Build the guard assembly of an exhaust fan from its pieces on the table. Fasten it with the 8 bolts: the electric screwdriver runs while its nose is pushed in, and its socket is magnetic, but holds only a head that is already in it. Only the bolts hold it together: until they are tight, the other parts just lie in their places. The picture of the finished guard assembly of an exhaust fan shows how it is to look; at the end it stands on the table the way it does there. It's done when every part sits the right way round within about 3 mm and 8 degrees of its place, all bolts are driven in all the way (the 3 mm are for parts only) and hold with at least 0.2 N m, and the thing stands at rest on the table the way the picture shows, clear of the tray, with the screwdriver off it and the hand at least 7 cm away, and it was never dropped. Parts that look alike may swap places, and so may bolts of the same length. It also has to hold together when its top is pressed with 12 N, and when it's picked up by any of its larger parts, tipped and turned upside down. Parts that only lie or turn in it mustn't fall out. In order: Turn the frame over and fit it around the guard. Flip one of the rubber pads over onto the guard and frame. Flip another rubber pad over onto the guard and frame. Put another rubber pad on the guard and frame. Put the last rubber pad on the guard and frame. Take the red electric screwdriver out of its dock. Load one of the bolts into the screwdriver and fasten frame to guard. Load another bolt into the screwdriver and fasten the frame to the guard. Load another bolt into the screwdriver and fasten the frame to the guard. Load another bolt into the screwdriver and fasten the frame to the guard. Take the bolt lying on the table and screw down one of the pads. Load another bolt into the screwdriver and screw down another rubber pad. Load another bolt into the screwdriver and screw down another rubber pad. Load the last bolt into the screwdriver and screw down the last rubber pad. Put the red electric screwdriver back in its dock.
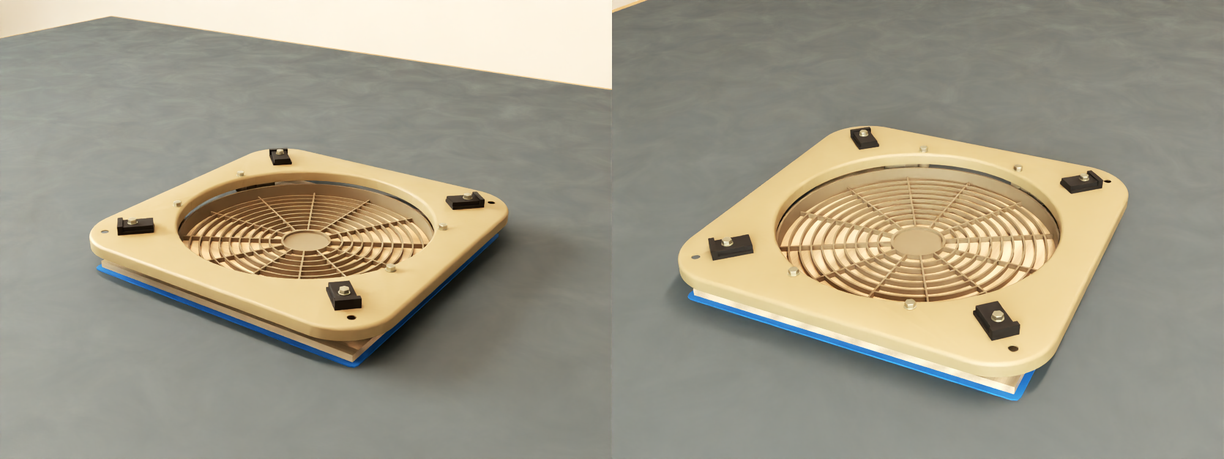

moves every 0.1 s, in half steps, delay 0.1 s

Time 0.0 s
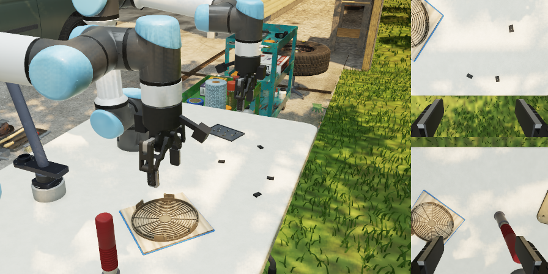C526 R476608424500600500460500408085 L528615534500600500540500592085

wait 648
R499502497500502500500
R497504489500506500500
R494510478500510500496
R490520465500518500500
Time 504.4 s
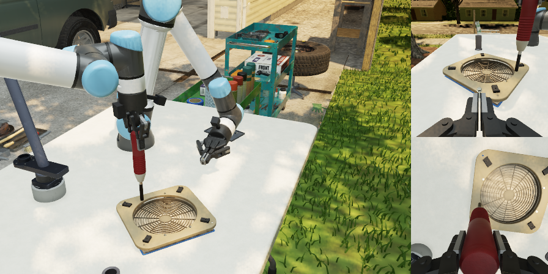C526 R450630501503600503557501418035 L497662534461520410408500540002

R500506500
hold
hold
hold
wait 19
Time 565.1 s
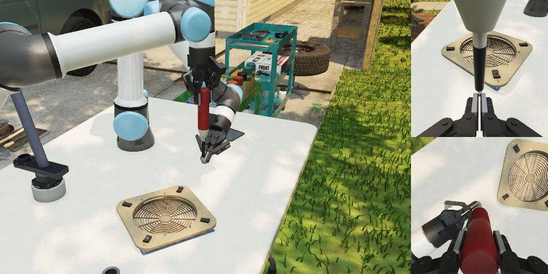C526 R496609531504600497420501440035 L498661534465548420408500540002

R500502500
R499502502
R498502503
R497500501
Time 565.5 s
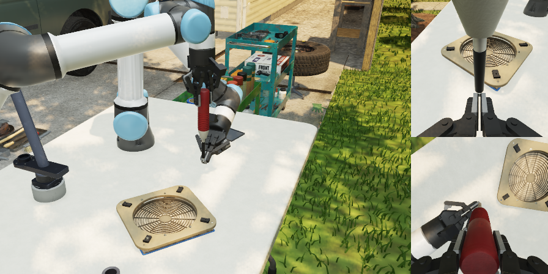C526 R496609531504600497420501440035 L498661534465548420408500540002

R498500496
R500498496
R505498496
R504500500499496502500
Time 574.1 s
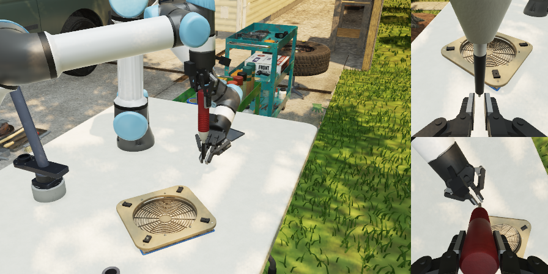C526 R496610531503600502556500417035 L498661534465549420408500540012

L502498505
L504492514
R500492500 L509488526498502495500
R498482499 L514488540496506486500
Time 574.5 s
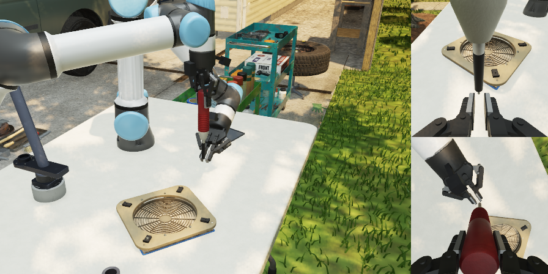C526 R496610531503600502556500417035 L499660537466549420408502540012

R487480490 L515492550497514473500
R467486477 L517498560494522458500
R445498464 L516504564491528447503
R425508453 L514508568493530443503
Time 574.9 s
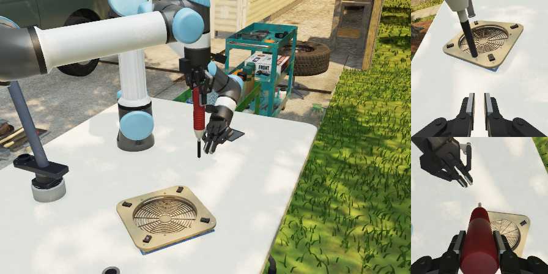C526 R489608527503600503556500417035 L502659550470554422420530552015

R415512447 L513508570494532441495
R413512446 L514508568496534442500
R413510446 L514508568497534443500
R414510445 L516506569500536443500
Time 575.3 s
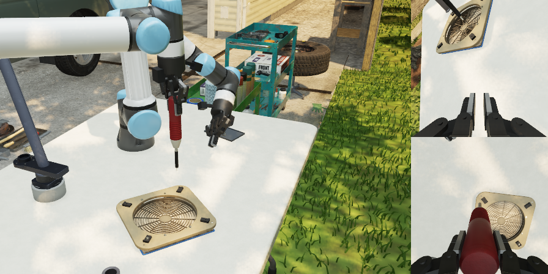C526 R470611515504600503556500417035 L505661565477563425454561565010

R415510443 L518506570502538444500
R413512442 L520508571503540446500
R415514443499500502500 L518508570504540447503
R418514447 L515506571506542448500
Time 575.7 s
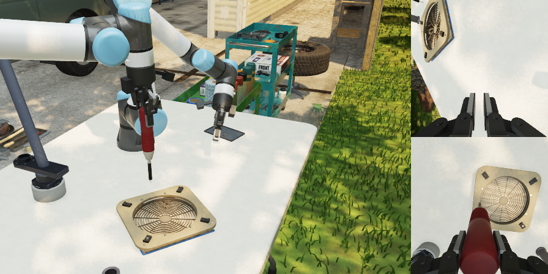C526 R451615502504600503556501417035 L509662581485571432502569572014

R431516459 L515506571508544449495
R457522474 L517508572510544450500
R478526485 L516508573511546451500
R491524495 L517508572512546454500
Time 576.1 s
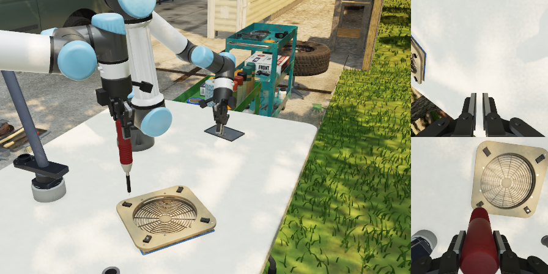C526 R441620495503600503556500417035 L512663597492580440550555566008

R497516498 L519508573513548457500
R500506500 L516510573516550459500
L514508577517552461500
L518508579516554463500
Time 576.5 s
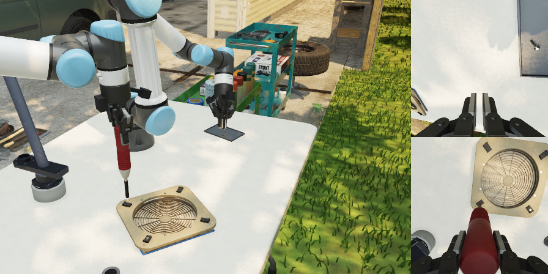C526 R440623495503600503556500417035 L516665613498587451585528545008

L517508576517552466500
L514510568517546470500
L513516551515536478500
L508526530510522487500
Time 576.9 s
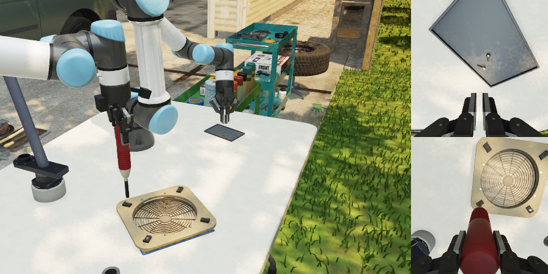C526 R440623495503600503556500417035 L519667627502592460599504514008

L506530515507512492500
L502528505
L500520500
hold
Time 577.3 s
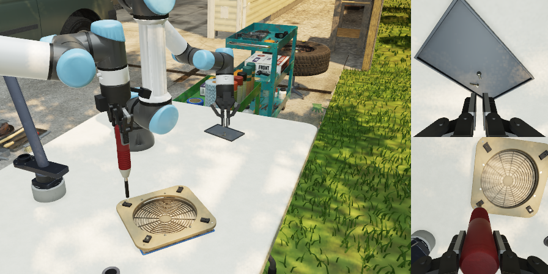C526 R440623495503600503556500417035 L520673629503593463600501509008

hold
hold
hold
hold
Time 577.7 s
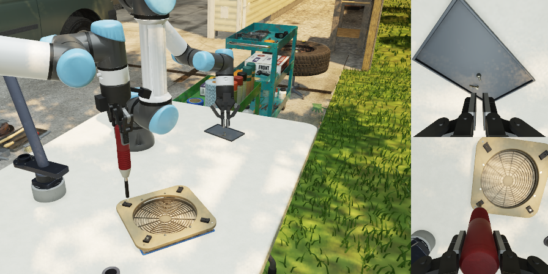C526 R440623495503600503556500417035 L520673629503593463600501509008

hold
hold
hold
hold
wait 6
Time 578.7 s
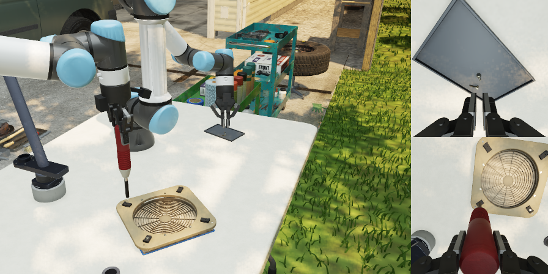C526 R440623495503600503556500417035 L520673629503593463600501509008

hold
hold
hold
hold
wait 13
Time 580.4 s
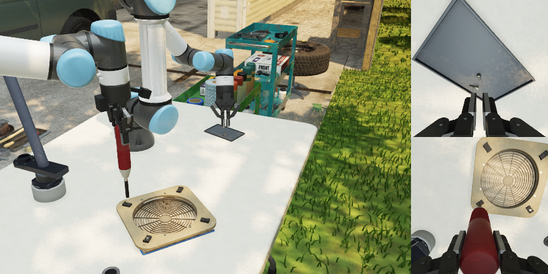C526 R440623495503600503556500417035 L520673629503593463600501509008

hold
hold
hold
hold
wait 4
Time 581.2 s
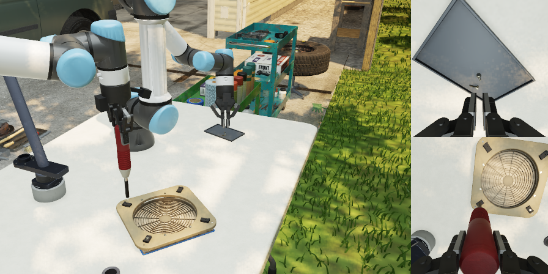C526 R440623495503600503556500417035 L520673629503593463600501509008

hold
hold
hold
hold
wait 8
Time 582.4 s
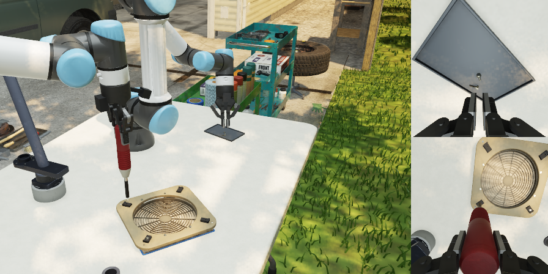C526 R440623495503600503556500417035 L520673629503593463600501509008

hold
hold
hold
hold
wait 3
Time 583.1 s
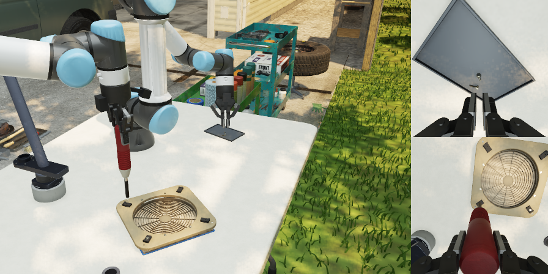C526 R440623495503600503556500417035 L520673629503593463600501509008

hold
hold
hold
hold
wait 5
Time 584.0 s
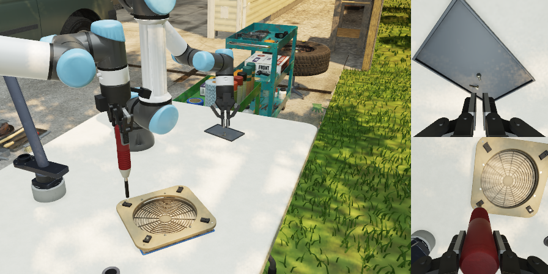C526 R440623495503600503556500417035 L520673629503593463600501509008

hold
hold
hold
hold
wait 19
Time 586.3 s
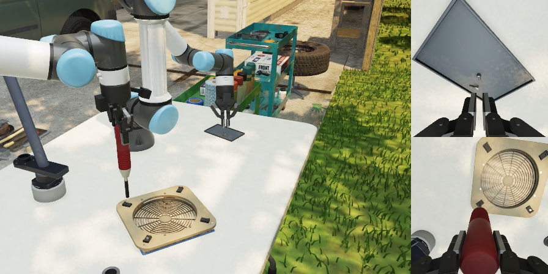C526 R440623495503600503556500417035 L520673629503593463600501509008

hold
L500502500
R497500498 L500510500
R495504497 L500518500
R495504497 L500524500
R497504498 L499526497501500498500
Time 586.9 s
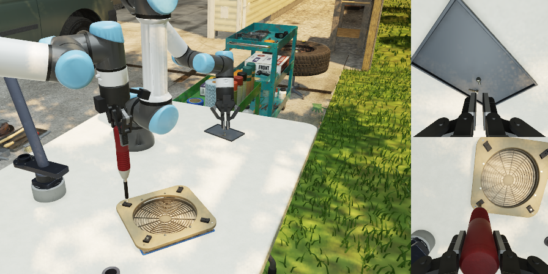C526 R439624494503600503556500417035 L520677629503593463600501509008

R498502499 L499520497
R498502499 L501514498
R500502500 L502508501
R500502500 L502506501
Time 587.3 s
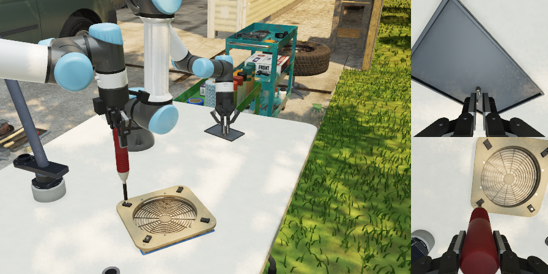C526 R439625494503600503556500417035 L520680629503593463600500509008

hold
R500500500 L500504500500500500495
hold
L500502500498500499494
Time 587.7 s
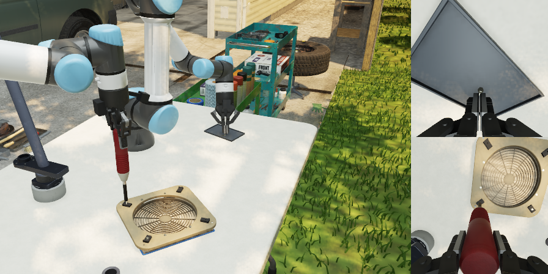C526 R439625494503600503556500417035 L520680629503593463600500509002

hold
L500502500500500500500
hold
hold
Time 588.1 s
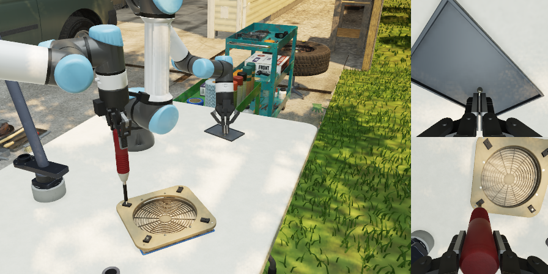C526 R439625494503600503556500417035 L520680629504593463600500509002

L498500499
L498494499
L500488500
L500484500
L500488500
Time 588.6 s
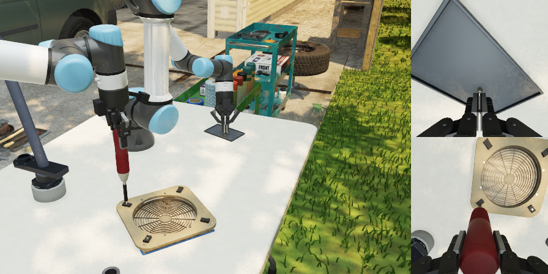C526 R439625494503600503556500417035 L520679629504593463600500509002

hold
hold
hold
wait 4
R500498500 L500494500
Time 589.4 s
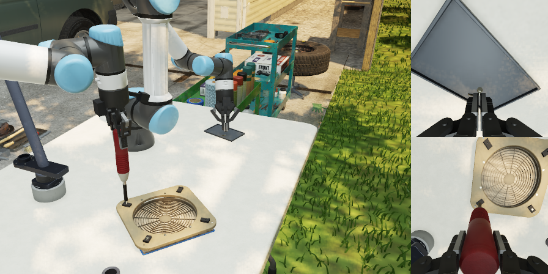C526 R439625494503600503556500417035 L520678629504593463600500509002

R502502501 L498486499
R502504501 L497480489498494503500
R500506500 L494478474494484510500
R498506499 L490480457490470517500
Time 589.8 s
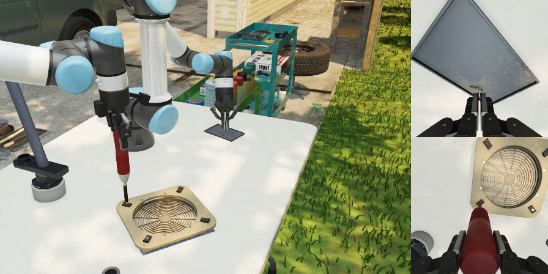C526 R439626494503600503556500417035 L519674626503592461599503515002

R500508500 L483484440486458524500
R499506502 L481488427483450530500
R499506502 L482490423483448534500
L481490420484448537500
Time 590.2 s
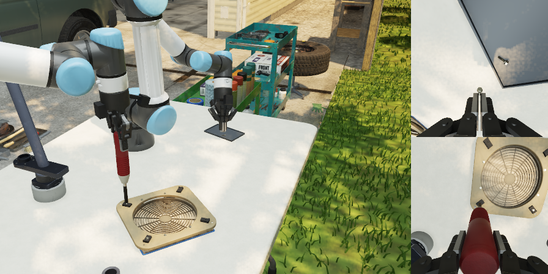C526 R439627495503600502556500417035 L515671611499588452584527547002

L479490419485448540500
L480490422485450542500
L482490421486452545500
R501506498 L484490422488454546500
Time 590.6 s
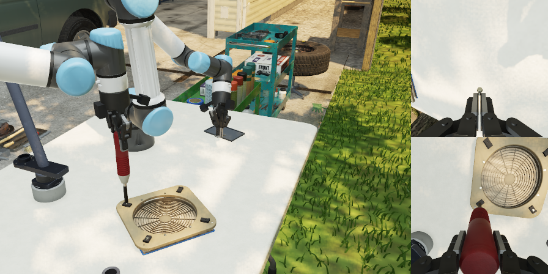C526 R439627495503600502556500417035 L511669594493581442548554569002

L482492421490454547500
L483490424491456548500
L483490424492456551500
L482490426494458552500
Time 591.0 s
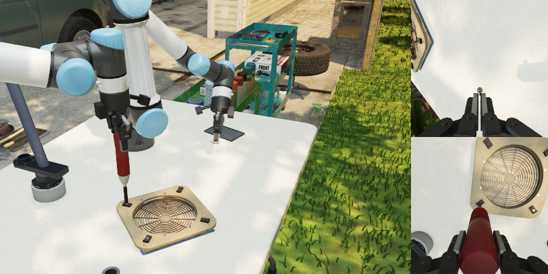C526 R439627494503600502556500417035 L507666577485573434499567574002

L482490426496460553500
L482490426497462554500
R500506500 L482490426499462555500
L482490426501464556500
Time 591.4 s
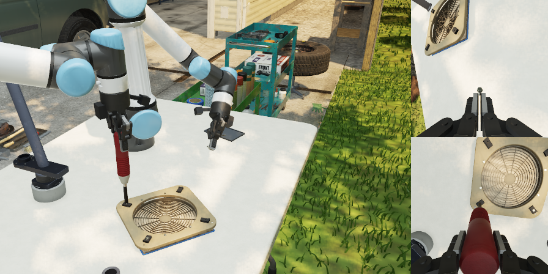C526 R439628494503600502557500417035 L503664560477565428452557566002

L482490426503466557500
L481492427504466558500
L482494430507468557500
R500506500 L484494438505472551500
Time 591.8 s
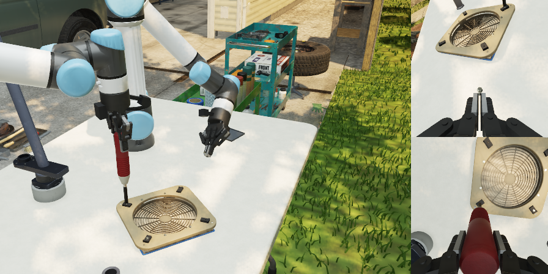C526 R439628494503600502557500417035 L499662544470557424418526552002

R498506499 L486494448505478544500
L489496462503484531500
L493498475502488522500
L498498487500492512500
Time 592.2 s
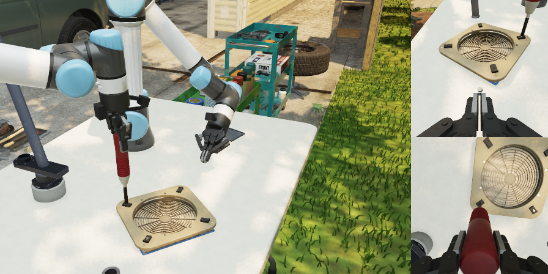C526 R439628494503600502557500418035 L497661535466551421409502541002

R500506500
hold
hold
hold
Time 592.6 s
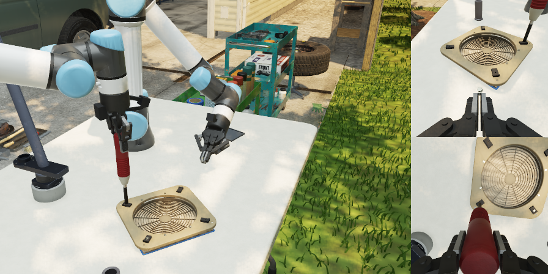C526 R439628494503600502556500417035 L497661535466550421408500539002

hold
R500506500
hold
R500506500
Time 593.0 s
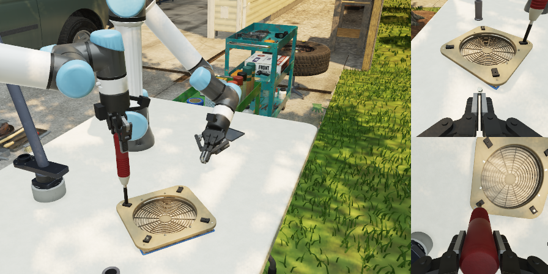C526 R439628494503600502557500417035 L497661535466550421408500539002

hold
hold
R498506499
hold
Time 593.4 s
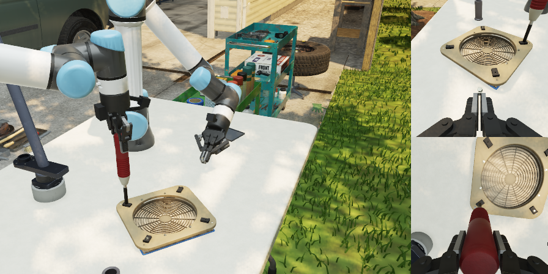C526 R439628494503600502557500418035 L497661535466550421408500539002

hold
hold
hold
R500506500
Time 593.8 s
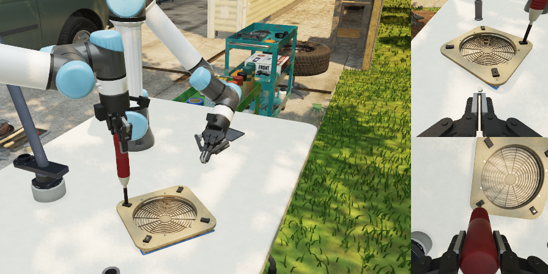C526 R439628494503600503557500418035 L497661535466550421408500539002

hold
hold
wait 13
R499502502
R500494500
